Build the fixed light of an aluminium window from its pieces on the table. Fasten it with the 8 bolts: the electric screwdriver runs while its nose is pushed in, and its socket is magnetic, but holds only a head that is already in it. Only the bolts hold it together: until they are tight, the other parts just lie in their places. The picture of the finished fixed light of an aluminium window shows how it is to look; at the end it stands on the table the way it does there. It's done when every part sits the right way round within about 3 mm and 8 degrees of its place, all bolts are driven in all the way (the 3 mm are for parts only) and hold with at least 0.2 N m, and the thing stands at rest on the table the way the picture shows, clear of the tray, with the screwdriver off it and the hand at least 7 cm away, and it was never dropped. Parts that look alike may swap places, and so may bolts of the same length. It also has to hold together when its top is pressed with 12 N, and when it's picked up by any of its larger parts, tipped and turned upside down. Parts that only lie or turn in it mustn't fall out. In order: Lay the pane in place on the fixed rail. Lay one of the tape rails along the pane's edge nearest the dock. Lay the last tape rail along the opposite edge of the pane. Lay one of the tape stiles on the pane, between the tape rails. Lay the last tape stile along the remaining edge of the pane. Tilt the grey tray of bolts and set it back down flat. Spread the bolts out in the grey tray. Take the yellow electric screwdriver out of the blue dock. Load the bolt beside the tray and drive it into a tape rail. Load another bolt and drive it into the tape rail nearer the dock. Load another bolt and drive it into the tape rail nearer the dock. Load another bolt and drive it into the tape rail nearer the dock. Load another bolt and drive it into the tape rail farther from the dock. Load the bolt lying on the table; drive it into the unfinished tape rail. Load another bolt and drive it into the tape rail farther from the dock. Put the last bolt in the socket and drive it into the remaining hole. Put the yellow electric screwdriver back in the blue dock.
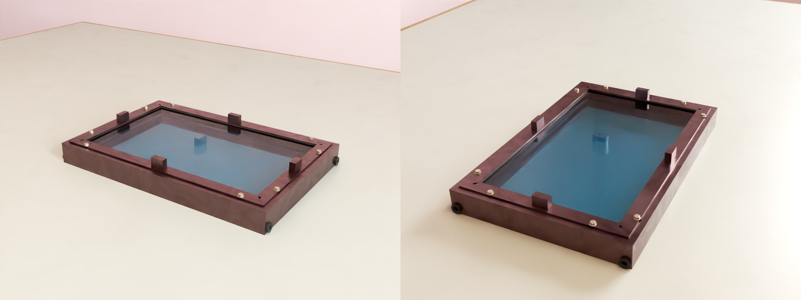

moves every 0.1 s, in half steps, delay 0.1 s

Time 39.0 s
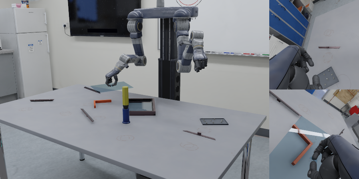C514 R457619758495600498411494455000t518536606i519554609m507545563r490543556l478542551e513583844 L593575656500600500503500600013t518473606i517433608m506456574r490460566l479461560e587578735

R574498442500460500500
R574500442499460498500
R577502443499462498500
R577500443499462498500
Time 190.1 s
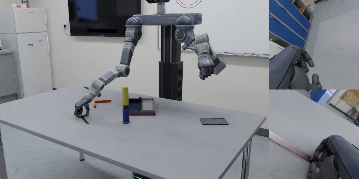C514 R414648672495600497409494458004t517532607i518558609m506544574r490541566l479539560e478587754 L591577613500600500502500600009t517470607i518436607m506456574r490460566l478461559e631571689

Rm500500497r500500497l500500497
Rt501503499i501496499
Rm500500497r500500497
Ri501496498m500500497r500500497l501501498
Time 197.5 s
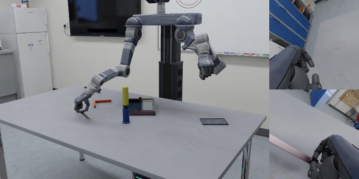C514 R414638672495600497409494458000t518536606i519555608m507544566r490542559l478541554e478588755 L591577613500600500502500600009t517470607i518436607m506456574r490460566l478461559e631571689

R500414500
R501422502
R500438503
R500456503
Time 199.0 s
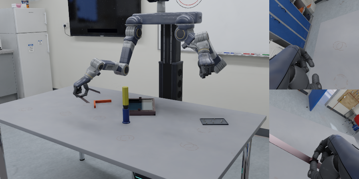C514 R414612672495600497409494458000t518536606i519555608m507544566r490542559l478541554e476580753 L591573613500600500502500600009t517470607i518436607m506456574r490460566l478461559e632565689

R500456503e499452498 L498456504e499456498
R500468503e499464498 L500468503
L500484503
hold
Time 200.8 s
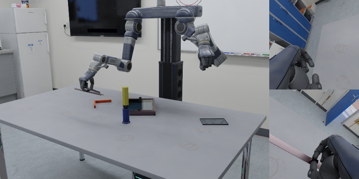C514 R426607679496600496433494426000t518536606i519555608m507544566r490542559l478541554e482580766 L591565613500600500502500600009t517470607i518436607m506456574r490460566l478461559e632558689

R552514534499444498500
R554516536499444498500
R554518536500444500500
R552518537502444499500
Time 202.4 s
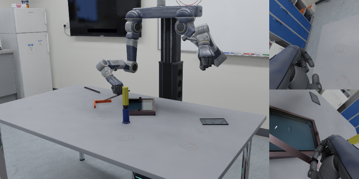C514 R473622708505600496583494444000t518536606i519555608m507544566r490542559l478541554e492585781 L591565613500600500502500600009t517470607i518436607m506456574r490460566l478461559e632558689

R551512533502446499500
R547512531500450500500
R539512525500460500500
R528510518502474499500
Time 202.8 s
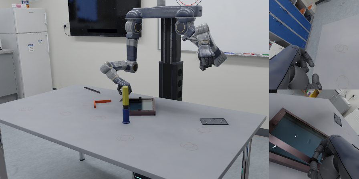C514 R485625715506600498598494482000t518536606i519555608m507544566r490542559l478541554e493585782 L591565613500600500502500600009t517470607i518436607m506456574r490460566l478461559e632558689

R515506511502486499500
R505502506500494500500
hold
hold
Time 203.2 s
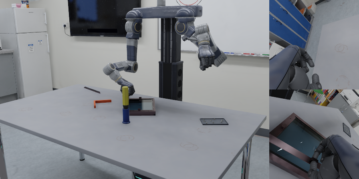C514 R489627718506600500600494496000t518536606i519555608m507544566r490542559l478541554e493585782 L591565613500600500502500600009t517470607i518436607m506456574r490460566l478461559e632558689

hold
hold
hold
R500498503
Ri500497499
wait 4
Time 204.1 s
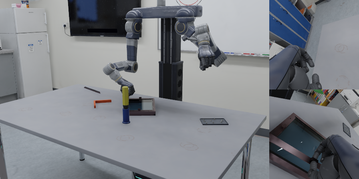C514 R489627718506600500600494495000t518536606i519555608m507544566r490542559l478541554e493585782 L591565613500600500502500600009t517470607i518436607m506456574r490460566l478461559e632558689

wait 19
R496506498i501497498
R491520492500502500500
R483532486499506498500
R479540481497508500500
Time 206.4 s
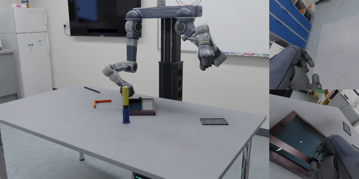C514 R487631715507600499600493493000t518536606i519555608m507544566r490542559l478541554e491585780 L591565613500600500502500600009t517470607i518436607m506456574r490460566l478461559e632558689

R481540484498506501500
R488532492
R495520497
hold
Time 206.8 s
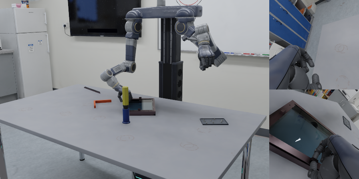C514 R484638713506600499599494491000t518536606i519555608m507544566r490542559l478541554e489584778 L591565613500600500502500600009t517470607i518436607m506456574r490460566l478461559e632558689

hold
hold
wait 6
R500500503500502500500
R500504503
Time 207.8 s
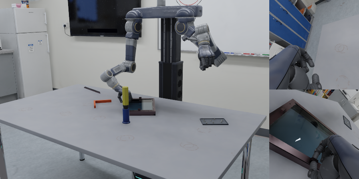C514 R484638713506600499599494491000t518536606i519555608m507544566r490542559l478541554e489584778 L591565613500600500502500600009t517470607i518436607m506456574r490460566l478461559e632558689

R503506503
R503506503
R503506503
R503504503
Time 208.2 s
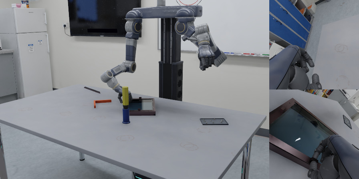C514 R485640713506600499599494490000t518536606i519555608m507544566r490542559l478541554e490584779 L591565613500600500502500600009t517470607i518436607m506456574r490460566l478461559e632558689

R505502503
R507500502
R508498501
R507500502
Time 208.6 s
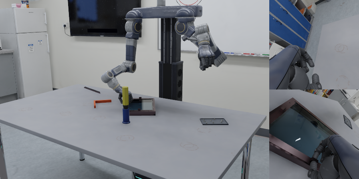C514 R486640713506600499599494490000t518536606i519555608m507544566r490542559l478541554e490584779 L591565613500600500502500600009t517470607i518436607m506456574r490460566l478461559e632558689

R505500503
R505500503
hold
R503500503t501502499
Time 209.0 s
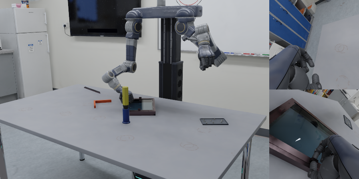C514 R487640713506600499599494490000t518536606i519554608m507544566r490542559l478541554e491584779 L591565613500600500502500600009t517470607i518436607m506456574r490460566l478461559e632558689

hold
R500500503
R497500503t500503499
hold
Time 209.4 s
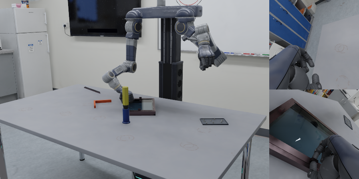C514 R487640713506600499599494490000t518535606i519554608m507544566r490542559l478541554e491584779 L591565613500600500502500600009t517470607i518436607m506456574r490460566l478461559e632558689

Ri500497499
hold
hold
hold
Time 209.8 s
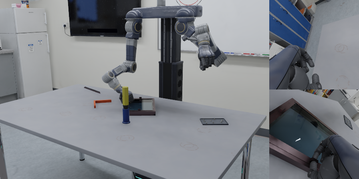C514 R487640713506600499599494490000t518535606i519554608m507544566r490542559l479541554e491584779 L591565613500600500502500600009t517470607i518436607m506456574r490460566l478461559e632558689

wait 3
R498498501
hold
R498500501
R497500500
hold
hold
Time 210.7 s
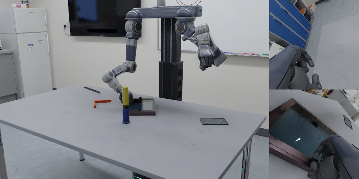C514 R487640713506600499599494490000t518535606i519554608m507544566r490542559l479541554e490584779 L591565613500600500502500600009t517470607i518436607m506456574r490460566l478461559e632558689

Ri501496498
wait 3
Rt500502499i500498498
Rt500501500i500499500
Rt500499500i500501500
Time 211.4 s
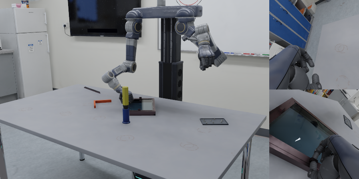C514 R487640713506600499599494490000t518535606i519554608m507544566r490542559l479541554e490584779 L591565613500600500502500600009t517470607i518436607m506456574r490460566l478461559e632558689

Rt500497500i500502500
Rt500495501i500504500
Rt500494501i499507500m500500501r500500501l500500501
Rt500496500i499508500m500500504r500499504l500499503
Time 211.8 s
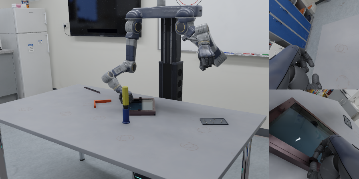C514 R486640712506600499599494490002t518533606i519556608m507544566r490542559l479541554e490584779 L591565613500600500502500600009t517470607i518436607m506456574r490460566l478461559e632558689

Rt500499499m500500506r500499505l500499504
Rm500500506r500499505l500499504
Rr500499504
Ri500500499l500500502
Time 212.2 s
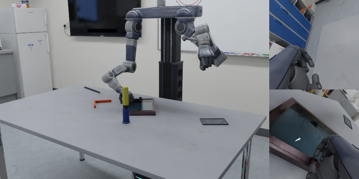C514 R486640712506600499599494490009t518530606i518564608m507543572r490541563l479540558e490584779 L591565613500600500502500600009t517470607i518436607m506456574r490460566l478461559e632558689

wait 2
Rm499500501
hold
Rm500500501
hold
R500492503
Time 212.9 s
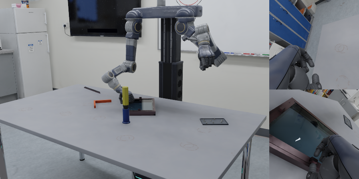C514 R487640713506600499599494490008t518530606i518564607m506543574r490540566l479540559e490584779 L591565613500600500502500600009t517470607i518436607m506456574r490460566l478461559e632558689

R501478504
R505464509
R511454519
R514452522
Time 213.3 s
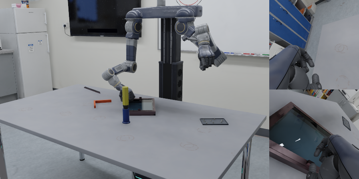C514 R487635714506600499599494490008t518530606i518564607m506543574r490540566l479540559e491584780 L591565613500600500502500600009t517470607i518436607m506456574r490460566l478461559e632558689

R512460521502500499500
R507474515
hold
R500498503
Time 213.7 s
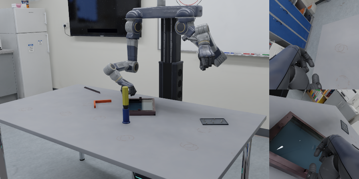C514 R490627717506600499599494490008t518530606i518564607m506543574r490540566l479540559e494585783 L591565613500600500502500600009t517470607i518436607m506456574r490460566l478461559e632558689

hold
hold
hold
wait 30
R500492503
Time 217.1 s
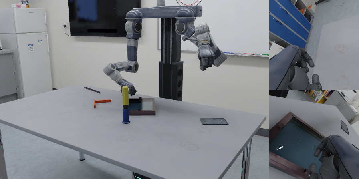C514 R490627717506600499599494490008t518530606i518564607m506543574r490540566l479540559e494585782 L591565613500600500502500600009t517470607i518436607m506456574r490460566l478461559e632558689

R500482503
R498468501
R498458501
R500460503
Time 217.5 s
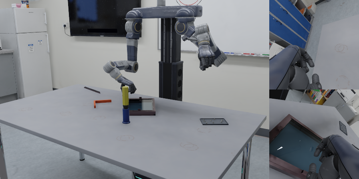C514 R490622717506600499599494490008t518530606i518564607m506543574r490540566l479540559e494585782 L591565613500600500502500600009t517470607i518436607m506456574r490460566l478461559e632558689

R501468504
R501480504
hold
hold
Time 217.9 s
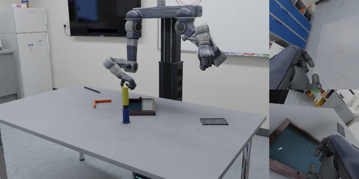C514 R490617717506600499599494490008t518530606i518564607m506543574r490540566l479540559e493585781 L591565613500600500502500600009t517470607i518436607m506456574r490460566l478461559e632558689

hold
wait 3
B493498500
B480494500
L502496509500500500500 B465489501
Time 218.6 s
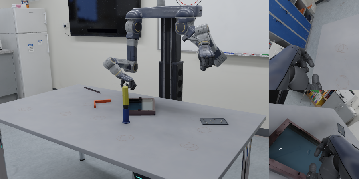C514 R491617720506600500599494490008t518530606i518564607m506543574r490540566l479540559e494585785 L592566615501600500502500600009t517470607i518436607m506456574r490460566l478461559e633558693

B454485501
B448483501
B448483501
B453484501
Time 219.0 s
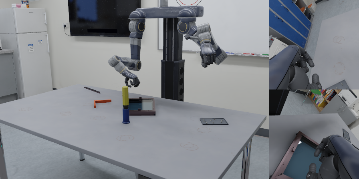C514 R498616740506600499599494490008t518530606i518564607m506543574r490540566l479540559e500585801 L599564636500600500502500600009t517470607i518436607m506456574r490460566l478461559e639558709

B462487500
B475492500
hold
hold
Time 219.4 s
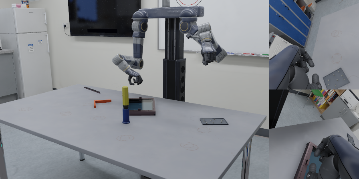C514 R502616755506600499599494490008t518530606i518564607m506543574r490540566l479540559e505585817 L604564651500600500502500600009t517470607i518436607m506456574r490460566l478461559e644558726

hold
hold
hold
hold
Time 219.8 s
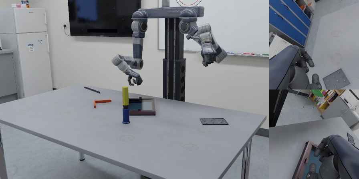C514 R502617752506600500599494490008t518530606i518564607m506543574r490540566l479540559e505585817 L603565648501600501502499600009t517470607i518436607m506456574r490460566l478461559e644558725

hold
hold
hold
hold
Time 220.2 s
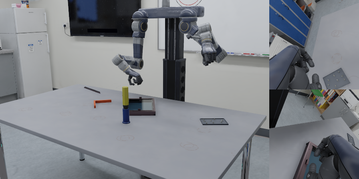C514 R502617753506600499599494490008t518530606i518564607m506543574r490540566l479540559e505585817 L604565649500600500502500600009t517470607i518436607m506456574r490460566l478461559e644558726

hold
hold
R498500507500502500500t499497500i499503500
R487502519500510500500
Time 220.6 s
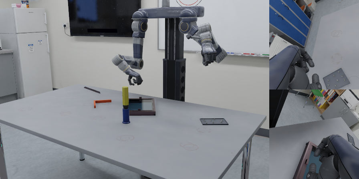C514 R502617754506600499599494490009t518530606i518564607m507543574r490540566l479540559e505585818 L604565649500600500502500600009t517470607i518436607m506456574r490460566l478461559e644558726

R472504532500522500500
R453508550500534500500
R437512565500544500500
R432512575500550500500
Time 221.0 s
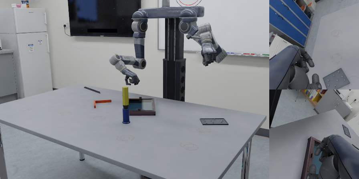C514 R492619763506600498594493466013t517528606i517567608m507543575r490540566l479540559e513585823 L604565649500600500502500600009t517470607i518436607m506456574r490460566l478461559e644558726

R429510577500554500500
R428510579500554500500
R426510580501554502500
R428510579501554502500
